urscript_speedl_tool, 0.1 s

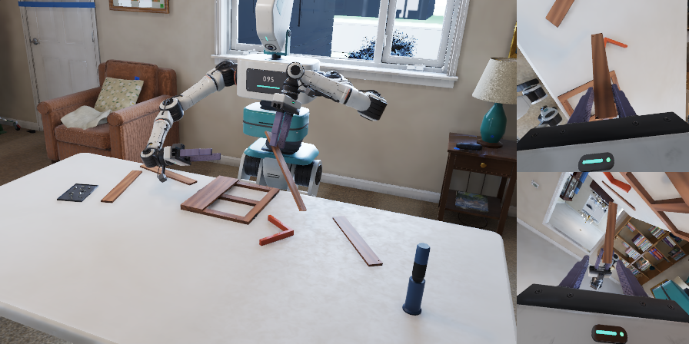R -146 571 1579, 94 -18 -28, 33 50 80, 66. L 83 515 1553, -21 92 -32, -53 -38 -76, 44. Base. Camera 767, 1 37 93, 100 -3 0

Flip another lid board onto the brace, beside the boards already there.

speedl(in_tool([0.000, 0.000, 0.000, 0.00, 0.00, 0.00]), a=5) # right
rq_move(124) # right
speedl(in_tool([-0.225, 0.066, -0.071, -0.25, -0.51, -0.17]), a=5) # left
rq_move(194) # left
set_base([0.000, 0.000, 0.00])
